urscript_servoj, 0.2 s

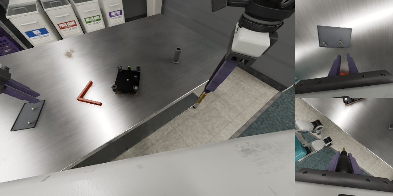R joints 99 63 -73 125 -72 108 13, 340 -260 219, 0 0 -100, 79 -62 0, 34. L joints 61 65 -53 79 -95 91 113, 502 447 71, 9 -17 -98, 97 24 4, 25. Torso joints 285. Camera 140 -12 482, 55 -9 -83, -17 -99 0
servoj([1.7245, 1.1061, -1.2685, 2.1828, -1.2522, 1.8821, 0.2347]) # right
rq_move(186) # right
servoj([1.0645, 1.1372, -0.9221, 1.3705, -1.6537, 1.5920, 1.9746]) # left
rq_move(206) # left
set_torso([0.285])

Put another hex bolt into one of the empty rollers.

servoj([1.7265, 1.1051, -1.2672, 2.1819, -1.2499, 1.8842, 0.2358]) # right
rq_move(206) # right
servoj([1.0767, 1.1592, -0.9452, 1.3677, -1.7296, 1.6383, 2.2162]) # left
